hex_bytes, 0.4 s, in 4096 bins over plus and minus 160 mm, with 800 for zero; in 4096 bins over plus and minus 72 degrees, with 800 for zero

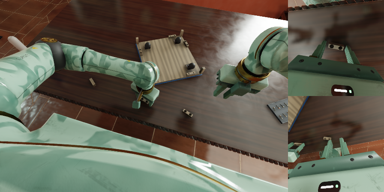R 277 397 201, 0 100 1, 96 0 -29, 24. L 3 547 244, -1 100 0, -82 -1 58, 62. Base. Camera 1321, 0 90 44, 100 0 0

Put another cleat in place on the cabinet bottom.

800800800800800800C787FE80580D800800800CD8800800800
